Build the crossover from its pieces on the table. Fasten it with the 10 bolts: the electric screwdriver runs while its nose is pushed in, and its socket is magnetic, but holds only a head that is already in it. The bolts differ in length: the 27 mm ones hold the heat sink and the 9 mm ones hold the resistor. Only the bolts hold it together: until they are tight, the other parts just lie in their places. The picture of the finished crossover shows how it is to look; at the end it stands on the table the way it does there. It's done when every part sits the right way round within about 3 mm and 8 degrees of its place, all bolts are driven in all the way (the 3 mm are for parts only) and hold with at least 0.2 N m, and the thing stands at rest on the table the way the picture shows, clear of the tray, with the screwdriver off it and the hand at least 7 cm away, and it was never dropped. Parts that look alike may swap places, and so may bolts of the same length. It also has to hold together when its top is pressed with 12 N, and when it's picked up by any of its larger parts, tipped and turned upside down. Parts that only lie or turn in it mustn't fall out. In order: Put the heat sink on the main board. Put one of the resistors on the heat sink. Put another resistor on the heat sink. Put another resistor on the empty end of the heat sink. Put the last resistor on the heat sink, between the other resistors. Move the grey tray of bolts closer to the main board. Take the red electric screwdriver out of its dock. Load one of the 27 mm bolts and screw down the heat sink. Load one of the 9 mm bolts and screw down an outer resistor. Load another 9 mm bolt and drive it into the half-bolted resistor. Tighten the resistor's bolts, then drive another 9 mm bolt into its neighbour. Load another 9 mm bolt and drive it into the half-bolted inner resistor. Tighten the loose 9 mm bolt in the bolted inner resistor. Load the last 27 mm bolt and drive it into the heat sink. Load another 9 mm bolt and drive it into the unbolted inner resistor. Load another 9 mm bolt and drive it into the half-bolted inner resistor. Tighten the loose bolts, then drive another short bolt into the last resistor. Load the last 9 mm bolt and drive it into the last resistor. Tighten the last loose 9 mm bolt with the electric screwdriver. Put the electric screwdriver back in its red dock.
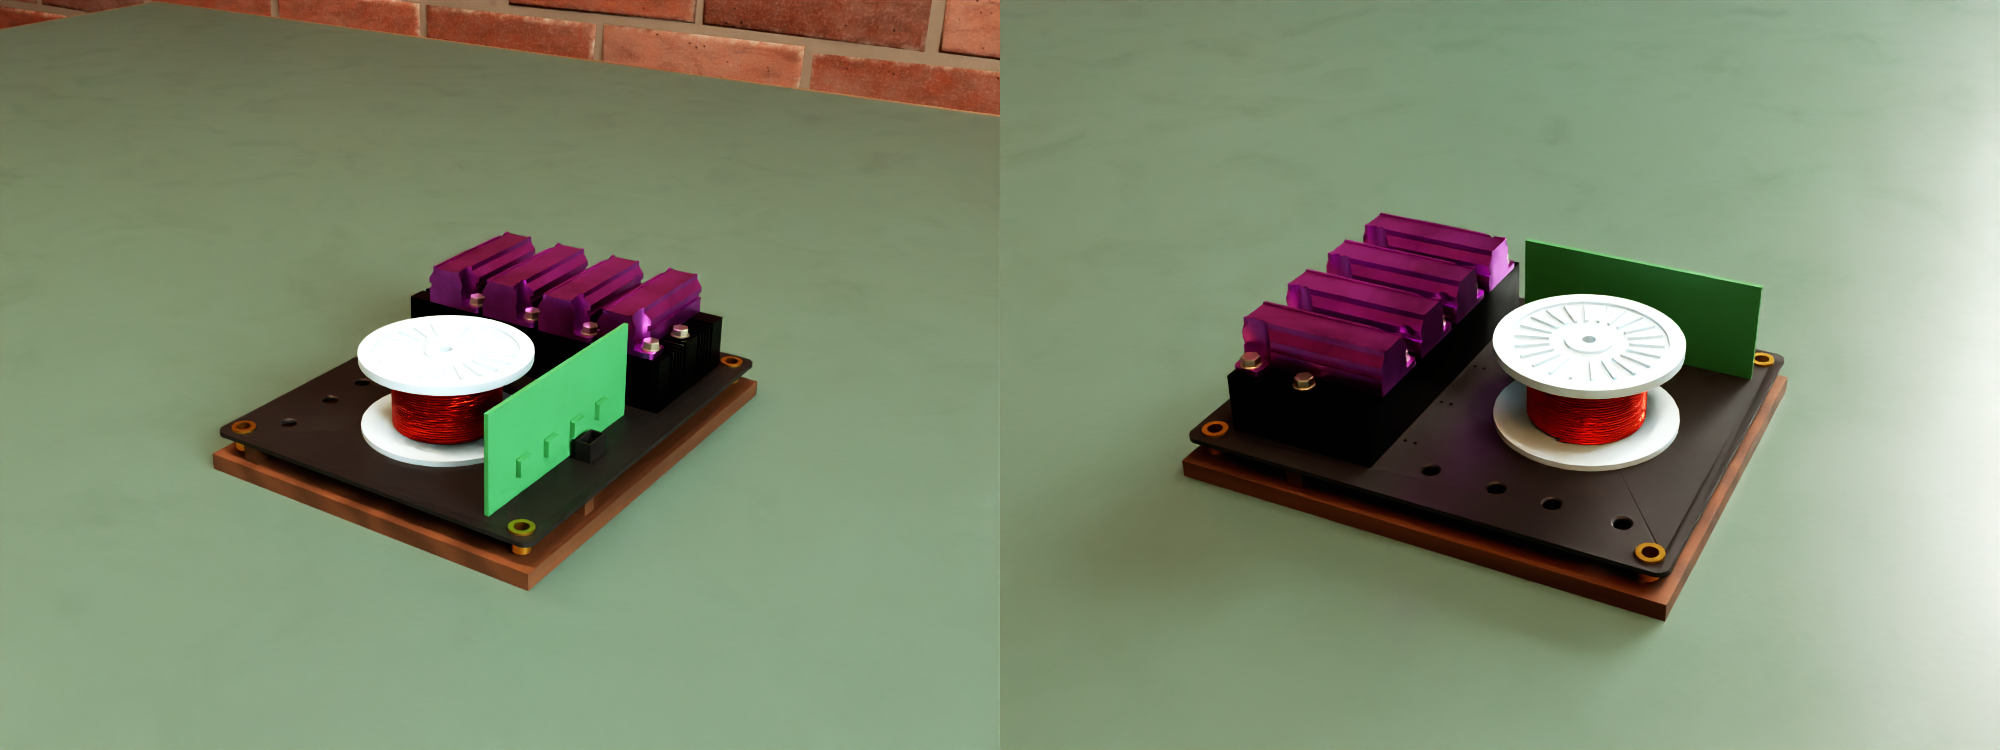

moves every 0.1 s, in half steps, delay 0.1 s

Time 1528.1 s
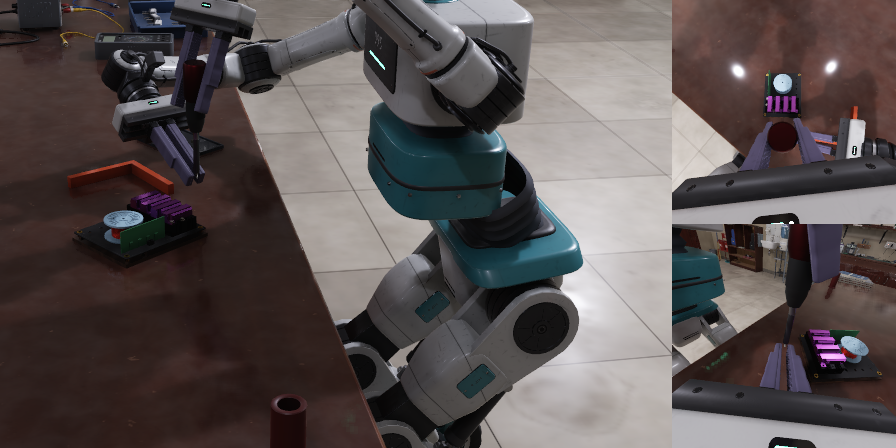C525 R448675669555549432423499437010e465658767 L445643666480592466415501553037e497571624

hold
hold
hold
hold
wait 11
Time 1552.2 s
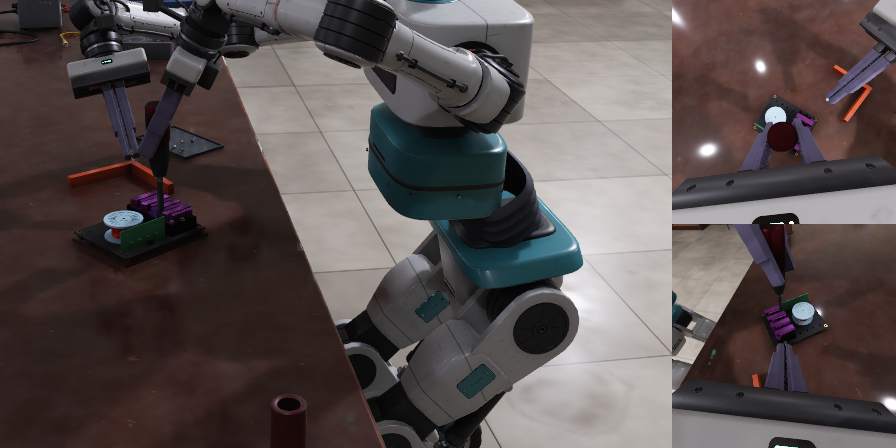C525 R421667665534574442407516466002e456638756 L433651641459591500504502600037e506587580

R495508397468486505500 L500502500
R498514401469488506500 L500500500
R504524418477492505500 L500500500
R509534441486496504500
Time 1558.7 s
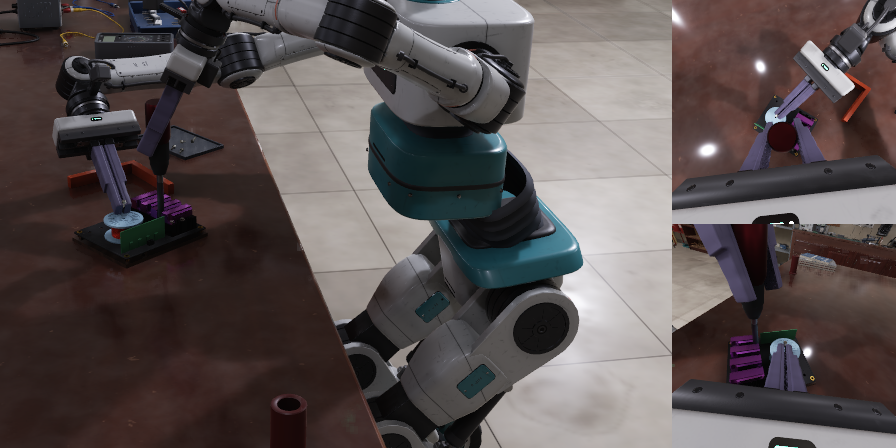C525 R423675636539556427412499452002e458644731 L433650641459591500504502600037e506587580

L500484500
L498470499
L498458499
L500452500
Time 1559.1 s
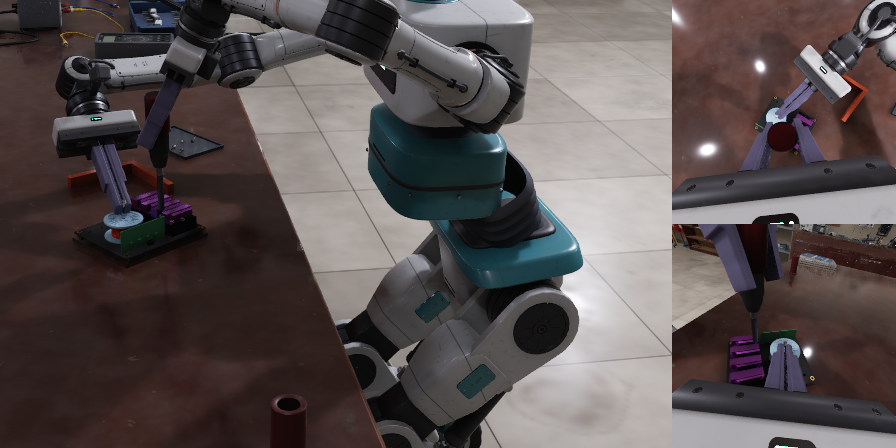C525 R423675636539556427412499452002e458644731 L433646641460592500504501600037e506586580

R497502505 L500448500
R494494511 L499450497
R490474522502502501500 L500450500e510478508
R488452530497504501500 L504450505500504500500
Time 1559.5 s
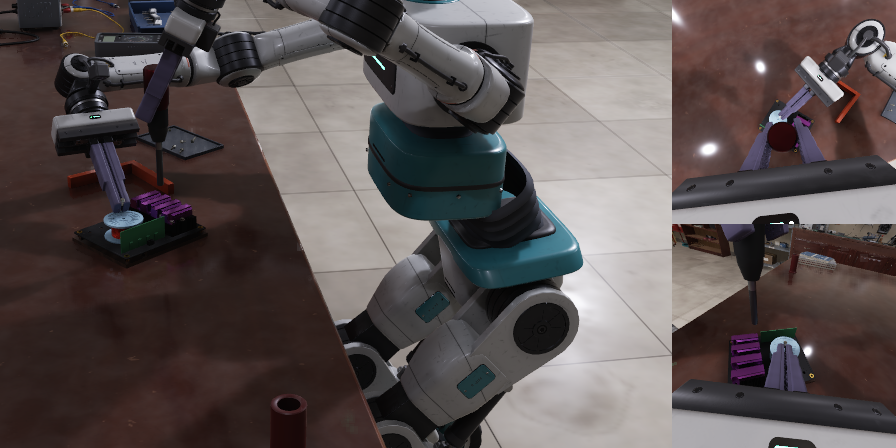C525 R422673638539557427412500453002e457643733 L433634640460592501504501600037e508582581

R496450537494510499500 L509456516498510499500
R509460537490518497500 L514466533498516499500
R523474540486522497500 L515476543500518500500
R537488541481526497500 L517482548500518500500
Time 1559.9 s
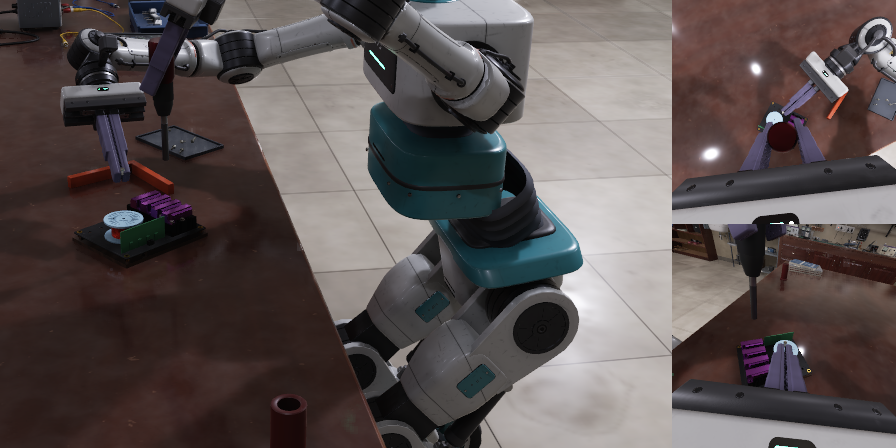C525 R422665645531553421407498463002e457647746 L435627645460592503513502599037e508579583

R549504543478528495500 L519490549500520500500
R558516548476530494500 L519494552500520500500
R565528552475530495500 L519498552501520498500
R569536556477528496500 L519502549501520498500e493496517
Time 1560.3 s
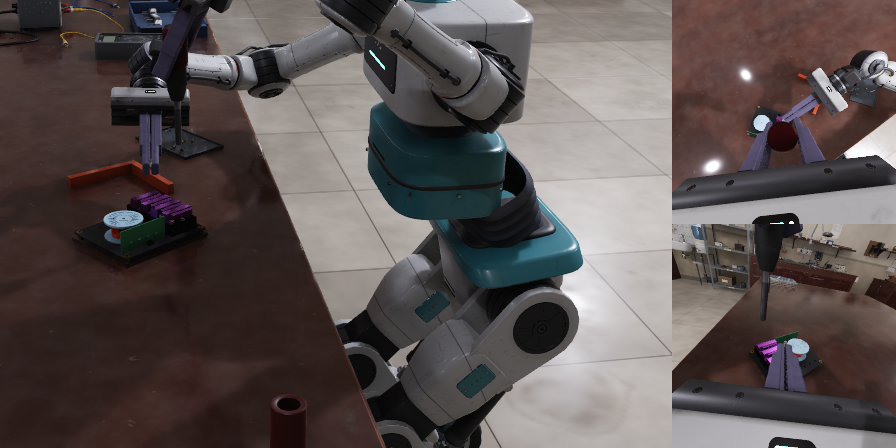C525 R433666655512538408401496486002e470662773 L439625656462592509528502596037e507578587

R562536553481522497500 L516508545502518501500
R552532542486514497500 L518512546501518503500
R536526529492508498500 L515520543502518501500
R522518519496504498500 L511528538500518500500
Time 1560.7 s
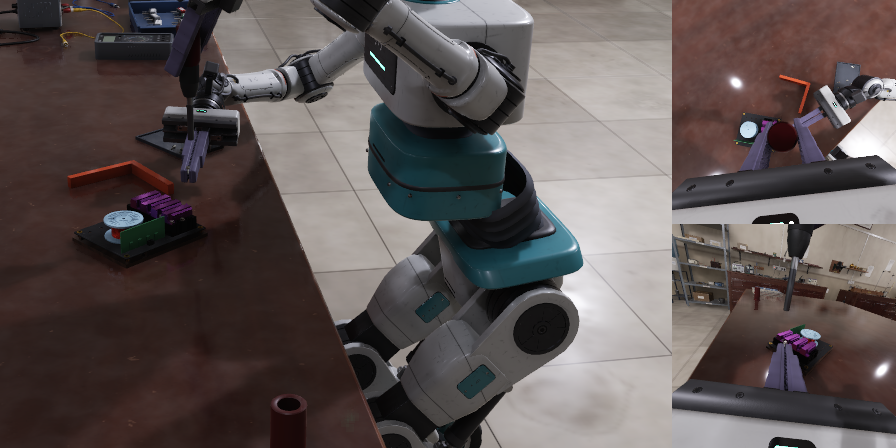C525 R445673666497526404400498502002e491670792 L443627666463592515542502591037e504578590

R511510509498500499500 L507532524500512500500
L505532512
L502524501
L501514498
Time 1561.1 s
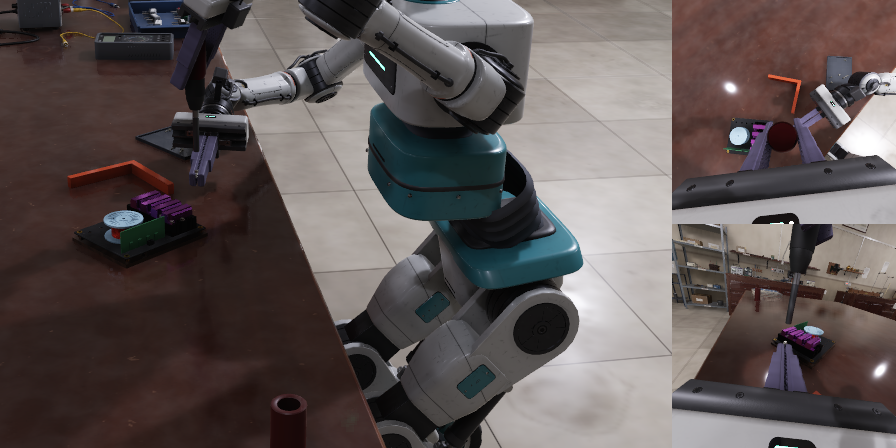C525 R447675668497525403400498503002e495671795 L444634671464592518548502588037e501581591

L500506500
hold
L500498500500502500500
hold
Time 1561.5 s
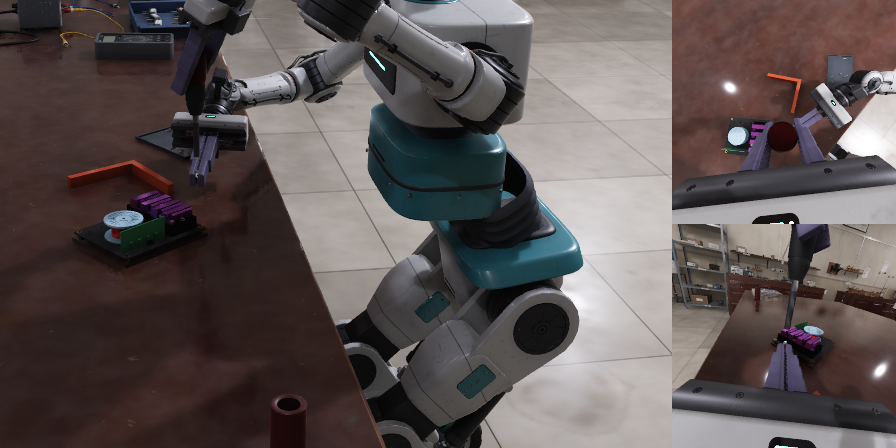C525 R447675668497525403400498503002e495671795 L444636671464592518548502588037e501582590

hold
hold
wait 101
Re494488506
Re481464517
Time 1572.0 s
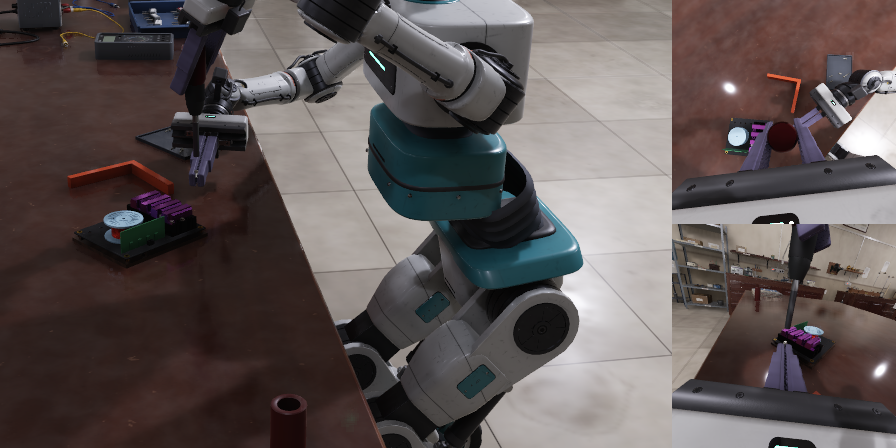C525 R447675668497525403400498503002e495671795 L444636671464591518548501587037e501582590

Re472450521
R500500500e471448520
Re473450515
Re475452512
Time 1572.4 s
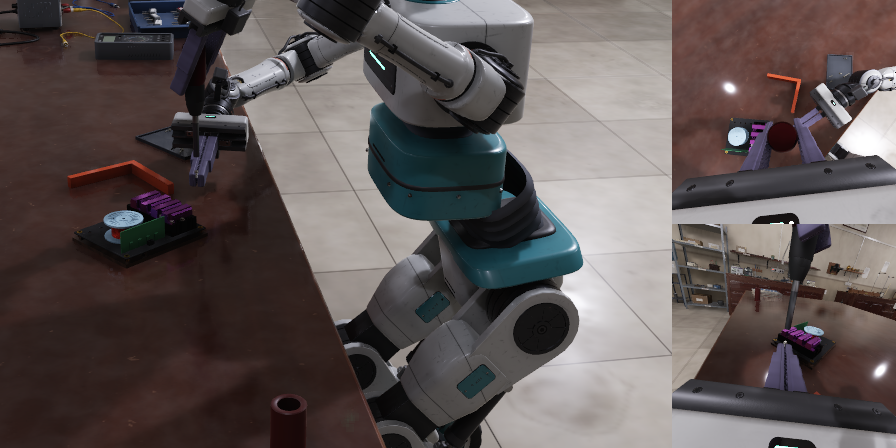C525 R447675668497525403400498503002e489659800 L444636671464591518548502587037e501582590

Re479456509
Re480460507
Re481462506
Re483466502
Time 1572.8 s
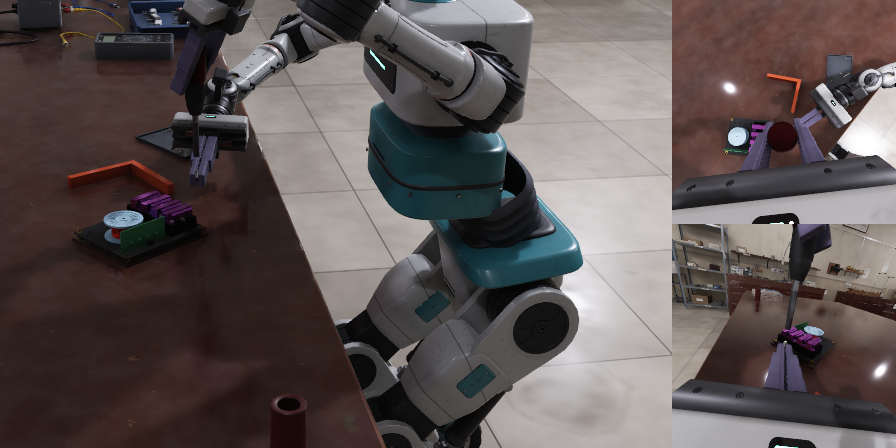C525 R447675668497525403400498503002e484650801 L444636671464592518548501587037e501582590

Re484466500
Re484468500
Re485470499
Re488472498
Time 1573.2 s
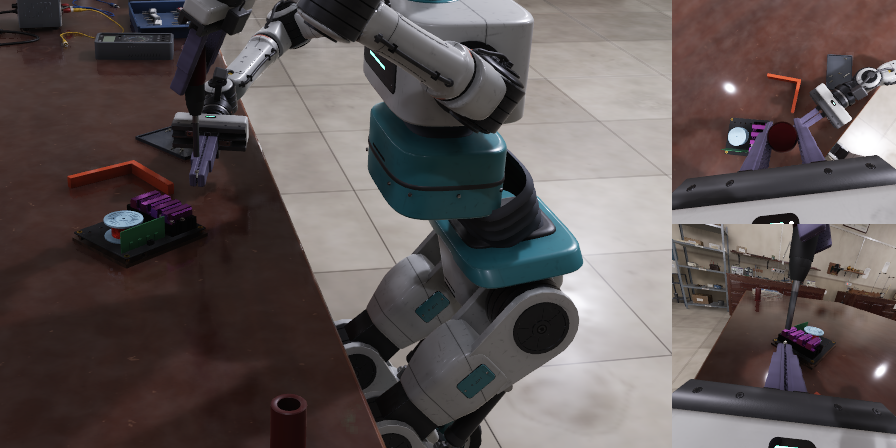C525 R447675668497525403400498503002e481644801 L444636671464592518548502587037e501582590

Re488472498
hold
hold
hold
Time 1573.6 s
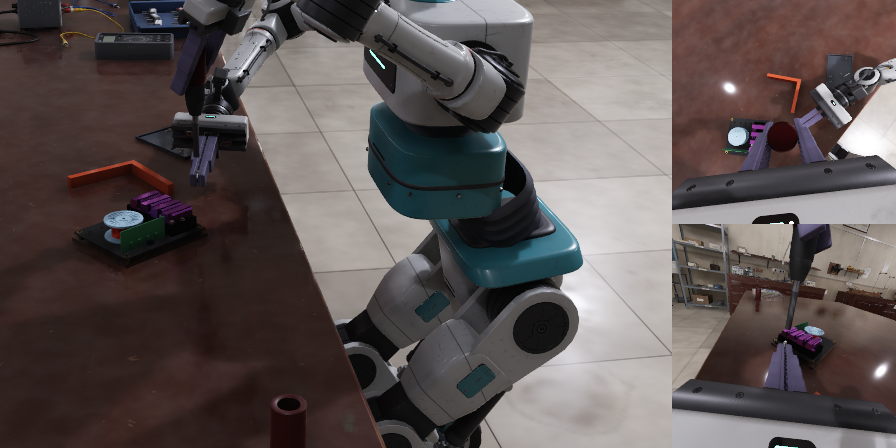C525 R447675668497525403400498502002e479639801 L444636671464592518548501587037e501582590

hold
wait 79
L501504498
L501510498
L503518499
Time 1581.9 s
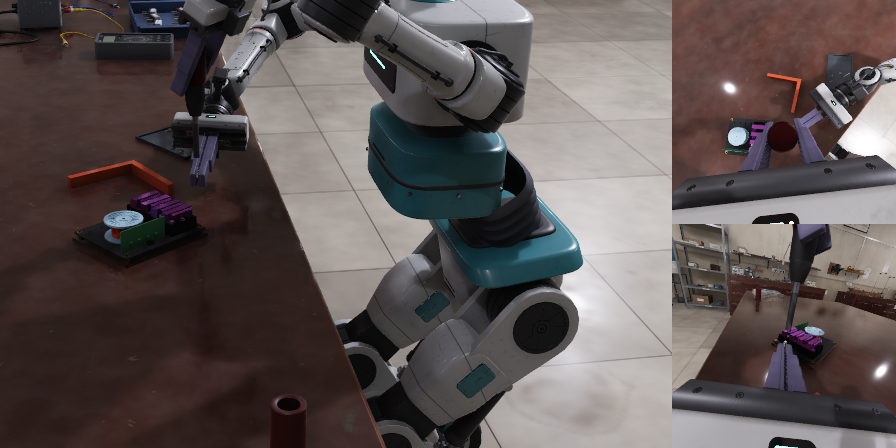C525 R447675668497525403400498502002e479639801 L444637671464591518548502587037e501582590

L502524501
L500520500
L501512498
R500498500 L500504500
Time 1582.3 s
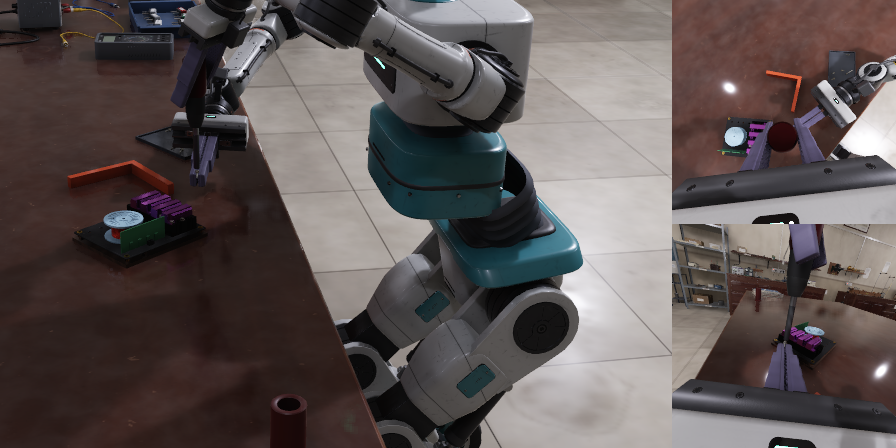C525 R447675668497525403400498502002e479639801 L444642671464591518548502587037e500584589

L498502499
hold
L501500498
L503500499499498502500
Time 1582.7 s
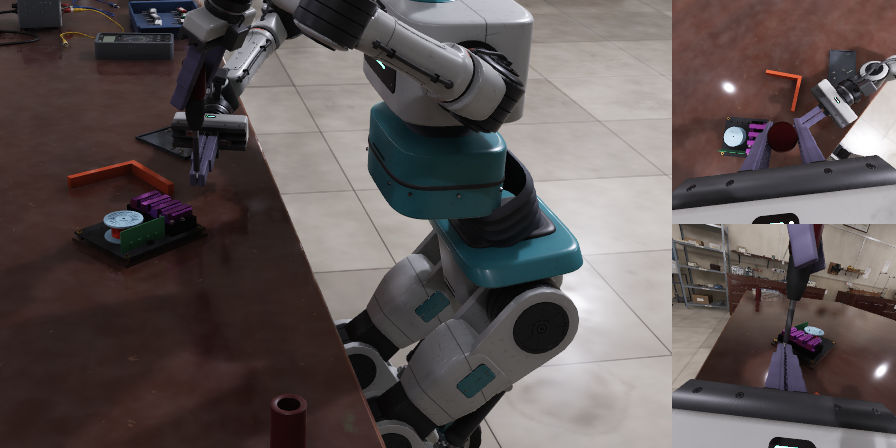C525 R447675668497525403400498502002e479639801 L444642671464592519548501587037e500584589

L504500500499496502500
L502500501498494499500
L499500502498490499500
L497500501500486500500e502486513
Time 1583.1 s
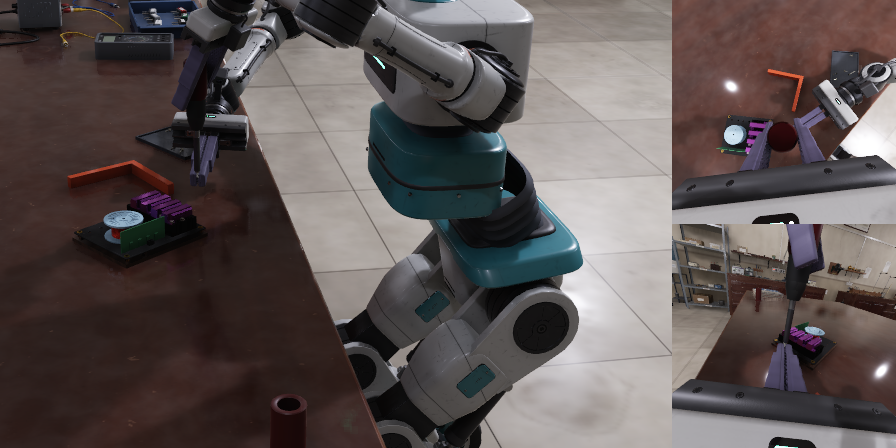C525 R447675668497525403400498502002e479639801 L444642671463591516544502590037e500583590

L496500498500484500500
L498502495500478500500
L499502493502472501500
L502502492500468500500
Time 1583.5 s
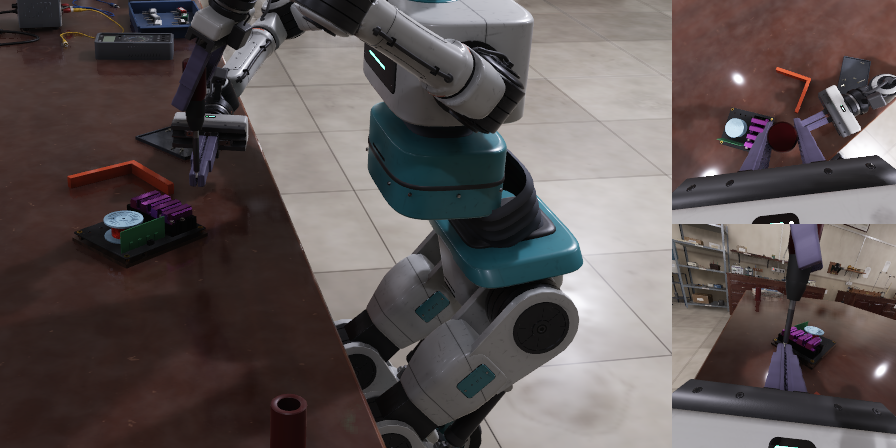C525 R447675668497525403400498502002e479639801 L444642670461591511531502595037e500581593

L502502492500464500500
L502502496500462500500
L501502498498462499500e499476538
L499502497498462499500
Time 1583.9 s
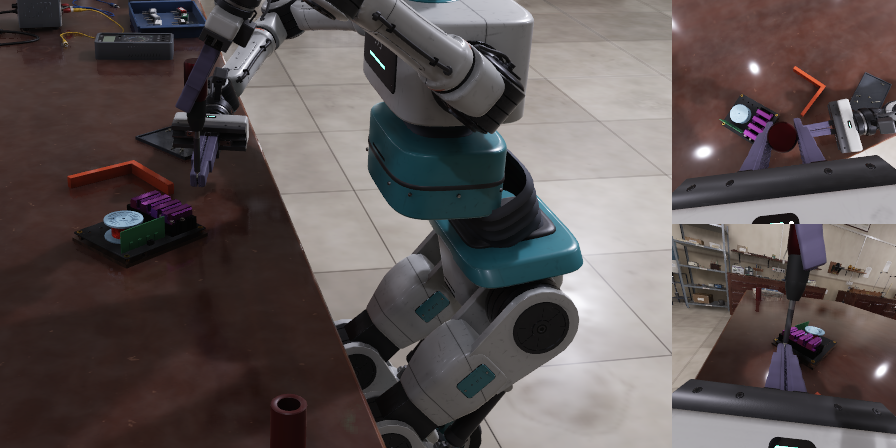C525 R447675668497526403400498502001e479639801 L444642669459591500503502600037e500577598

L498502495500462500500
L499502493503464499500
L500502491500464500500
L502502492500462500500
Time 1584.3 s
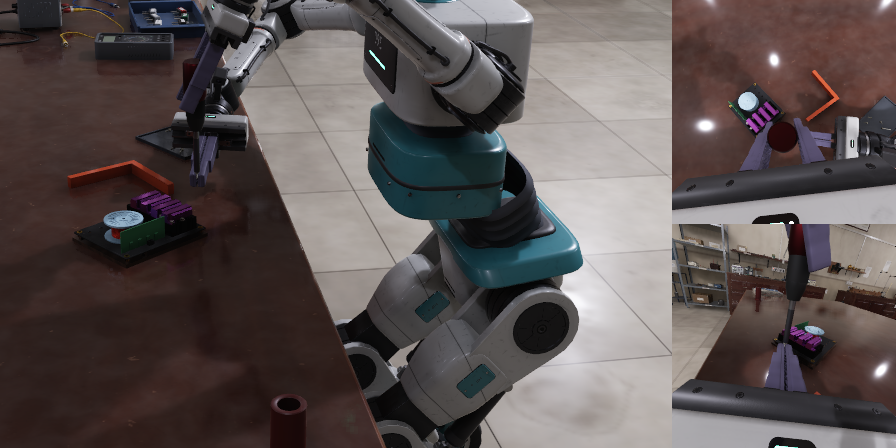C525 R447675668497526403400498502001e479639801 L444643669461592489475502597037e500573606

L504502493500462500500
L506502494500462500500e500488537
L505502496500462500500
L504502497500464500500
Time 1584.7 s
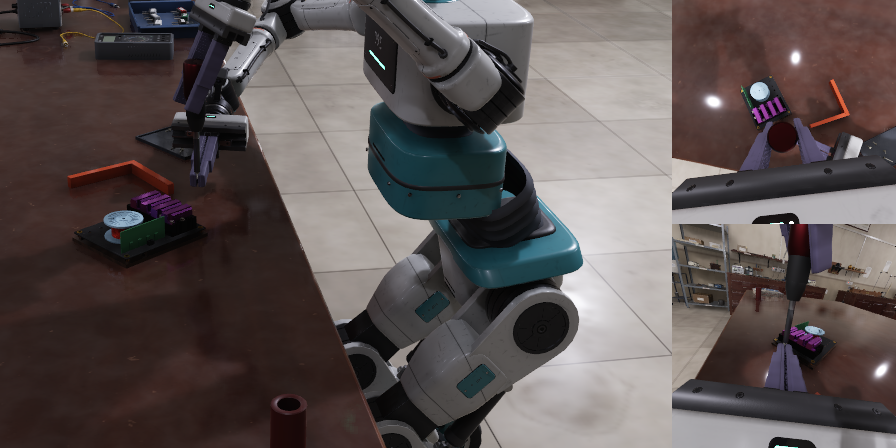C525 R447675668497526403400498502002e479639801 L444642668466592478447501585037e500571613

L505502496500464500500
L505502496500462500500
L505502496500462500500
L505502496500464500500
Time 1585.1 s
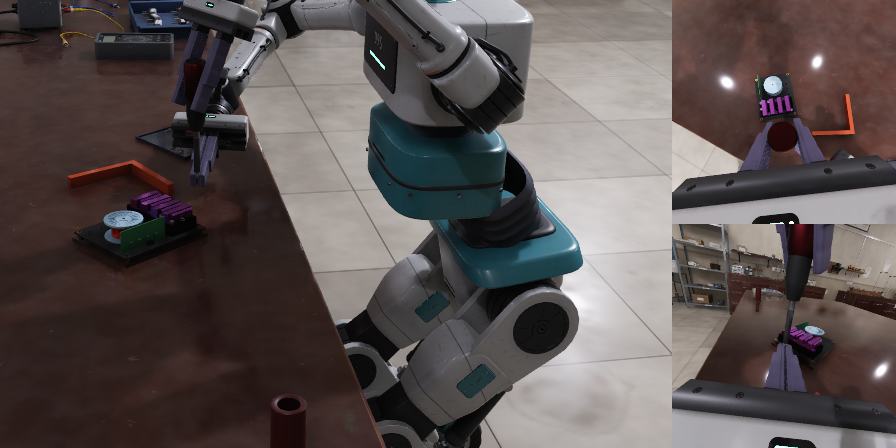C525 R447675668497526403400498502001e479639801 L445643667475592468423501563037e498570622

L506502494500464500500
L504502497500478500500
L500502500498500499500
L500502500498510499500
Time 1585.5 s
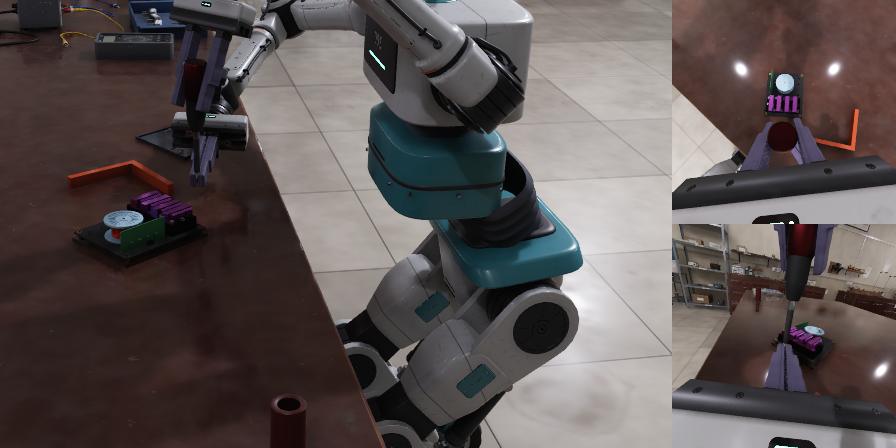C525 R447675668497526403400498502002e479639801 L446643667481592465413501550037e497571626

hold
hold
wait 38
L498500499500502500500
L496500498500508500500
